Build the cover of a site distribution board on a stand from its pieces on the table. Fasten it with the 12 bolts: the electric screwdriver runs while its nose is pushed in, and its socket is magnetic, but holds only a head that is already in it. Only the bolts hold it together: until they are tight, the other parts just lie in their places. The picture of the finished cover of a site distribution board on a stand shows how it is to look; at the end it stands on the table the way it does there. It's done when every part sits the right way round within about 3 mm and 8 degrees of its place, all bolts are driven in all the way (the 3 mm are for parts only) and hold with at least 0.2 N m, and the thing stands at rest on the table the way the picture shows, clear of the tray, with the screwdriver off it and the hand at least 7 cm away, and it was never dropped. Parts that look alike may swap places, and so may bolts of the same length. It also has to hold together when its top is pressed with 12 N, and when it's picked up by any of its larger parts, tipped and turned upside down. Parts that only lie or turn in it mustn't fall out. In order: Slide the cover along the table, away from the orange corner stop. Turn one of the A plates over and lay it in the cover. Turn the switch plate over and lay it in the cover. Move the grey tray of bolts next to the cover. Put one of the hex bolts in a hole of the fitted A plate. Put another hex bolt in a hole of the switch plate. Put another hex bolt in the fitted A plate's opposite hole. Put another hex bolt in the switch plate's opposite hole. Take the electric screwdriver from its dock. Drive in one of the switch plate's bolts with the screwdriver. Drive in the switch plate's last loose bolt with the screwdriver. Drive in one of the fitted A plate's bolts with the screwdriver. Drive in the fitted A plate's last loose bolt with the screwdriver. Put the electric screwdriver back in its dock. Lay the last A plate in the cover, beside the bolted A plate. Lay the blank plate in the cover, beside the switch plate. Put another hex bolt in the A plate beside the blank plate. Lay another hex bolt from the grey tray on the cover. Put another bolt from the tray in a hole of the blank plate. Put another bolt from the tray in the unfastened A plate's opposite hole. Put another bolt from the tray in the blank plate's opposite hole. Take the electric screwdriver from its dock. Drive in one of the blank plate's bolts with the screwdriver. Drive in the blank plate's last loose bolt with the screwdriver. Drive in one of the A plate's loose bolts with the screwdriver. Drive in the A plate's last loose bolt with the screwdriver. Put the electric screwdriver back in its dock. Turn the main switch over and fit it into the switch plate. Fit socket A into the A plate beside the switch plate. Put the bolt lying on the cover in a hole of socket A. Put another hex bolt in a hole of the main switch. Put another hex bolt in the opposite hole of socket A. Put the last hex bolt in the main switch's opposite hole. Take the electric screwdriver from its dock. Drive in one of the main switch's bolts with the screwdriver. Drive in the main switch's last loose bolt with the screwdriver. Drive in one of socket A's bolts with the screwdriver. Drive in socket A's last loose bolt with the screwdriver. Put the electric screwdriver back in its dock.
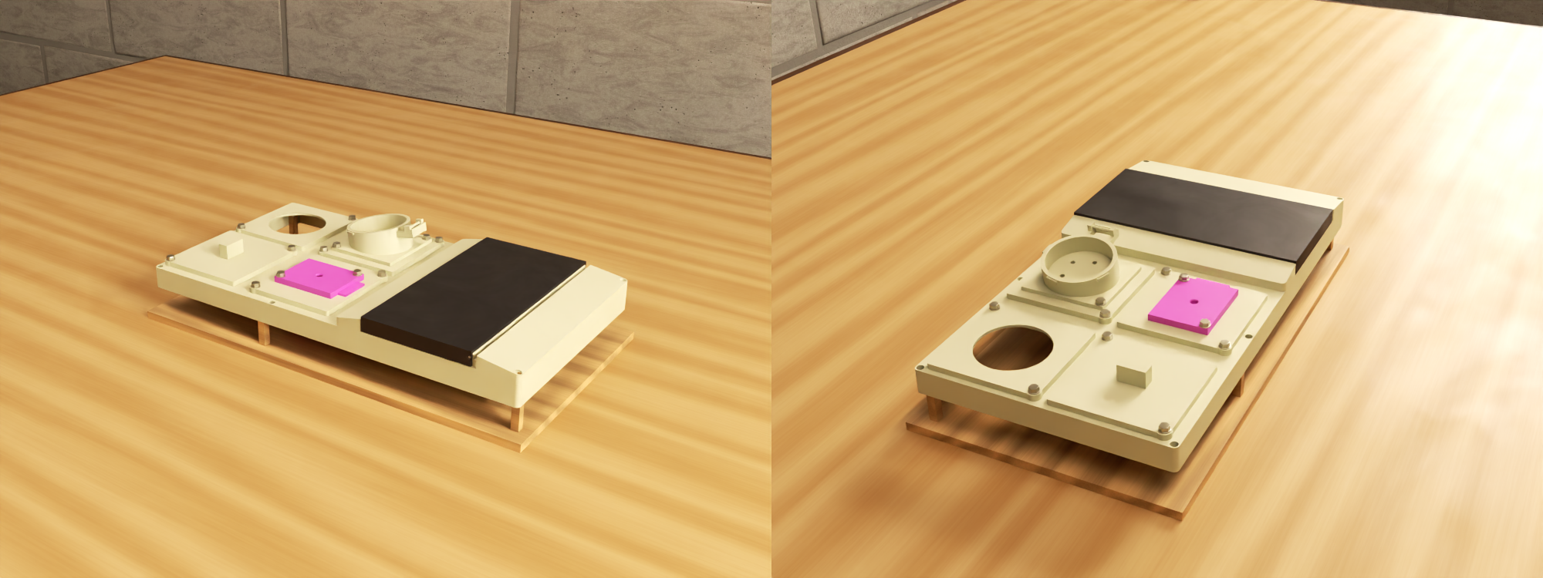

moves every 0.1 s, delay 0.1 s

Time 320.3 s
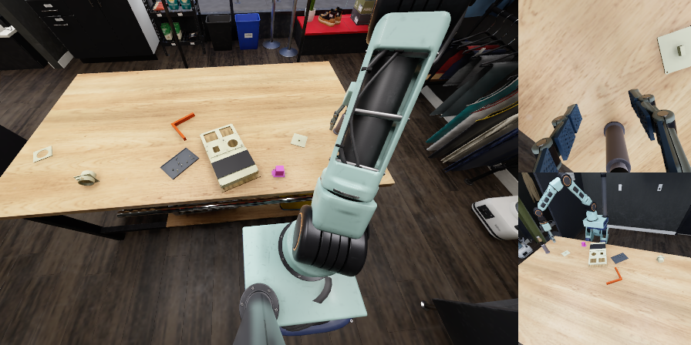C560 R590637384500600500409500541070e550519322

hold
hold
hold
hold
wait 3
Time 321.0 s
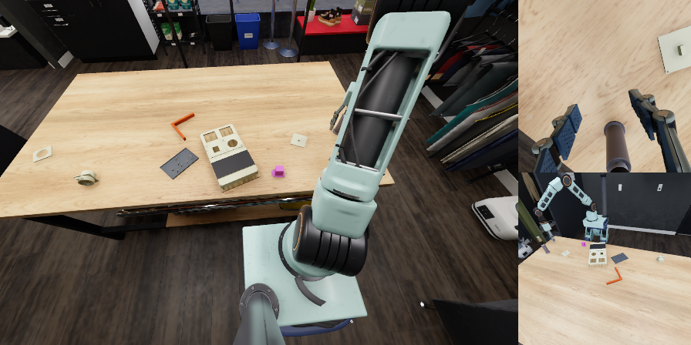C560 R590637384501600500409500541070e550519322

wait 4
R500496500
R500490500
R501479502
R503467504
R503458505
